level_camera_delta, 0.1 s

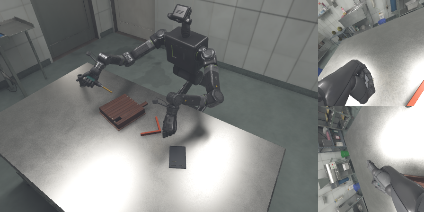R -475 817 1088, -28 -2 -96, -49 86 12, 0, tips 65 95 80, 22 43 71, 5 42 71, -11 40 70, -29 46 72. L 36 959 794, -13 99 8, 11 -7 99, 0, tips 17 -40 106, 19 -53 108, 6 -44 65, -10 -42 57, -22 -41 52. Base. Camera 1059, 0 68 73, 100 -1 0

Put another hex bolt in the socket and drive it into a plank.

R500499500500500499500t499501500i500501497m500501496r500501497l500500499 L537503463496497493500t501498500i501504497m500500500r500500500l500500500 B500500500
